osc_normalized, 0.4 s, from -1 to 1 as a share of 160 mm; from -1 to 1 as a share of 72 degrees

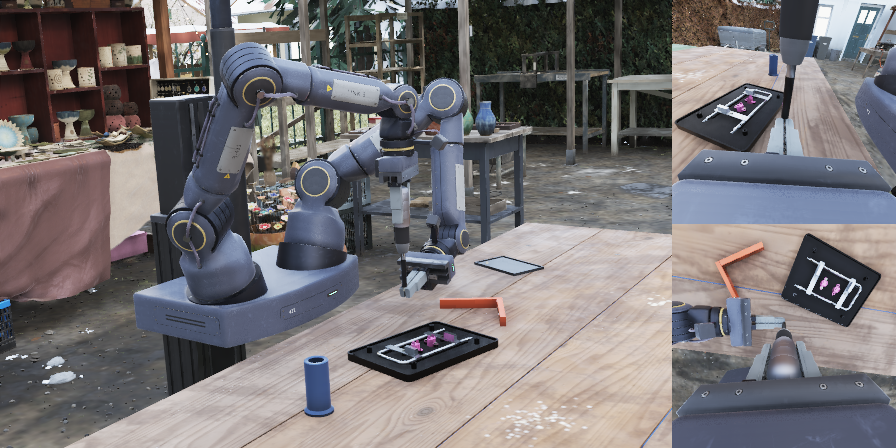R 371 45 229, 1 -1 -100, 24 -97 1, 35. L 372 55 71, 8 -97 -25, -100 -9 0, 2. Base. Camera 1277 -1398 583, -58 79 -21, 81 58 -6

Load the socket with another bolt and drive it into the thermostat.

[0.006, -0.013, -0.004, -0.001, -0.003, 0.106, 1.00, 0.000, 0.000, 0.000, 0.000, 0.000, 0.000, 0.99, 0.000, 0.000, 0.000]
